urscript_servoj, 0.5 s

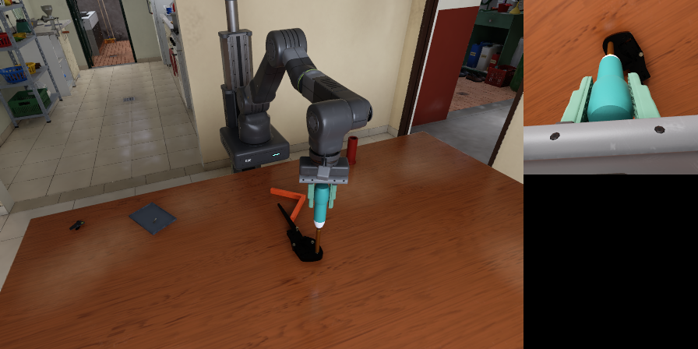R joints -1 58 35 0 86 27, 760 -49 208, -1 0 -100, -43 -90 0, 37. Torso joints 420. Base. Camera 1305 -374 703, -80 25 -55, 33 94 -4
servoj([-0.0219, 1.0200, 0.6182, 0.0033, 1.5005, 0.4671])
rq_move(168)
set_torso([0.420])
set_base([0.000, 0.000, 0.0000])

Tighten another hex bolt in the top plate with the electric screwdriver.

servoj([-0.0229, 1.0299, 0.6215, 0.0039, 1.4884, 0.4678])
rq_move(252)
set_base([0.000, 0.000, 0.0002])
